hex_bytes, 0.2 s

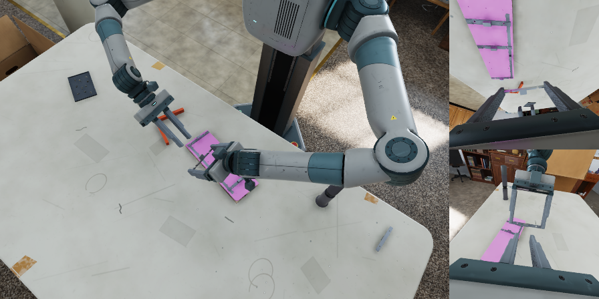R -114 865 497, 64 59 -48, -60 -1 -80, 30. L -46 896 437, -52 75 40, -61 0 -79, 107. Base. Camera 1056, 3 88 47, 100 -3 0

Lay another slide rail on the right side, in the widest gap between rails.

800800800800800800C4E74E80A8807F37FA7F33EC800800800
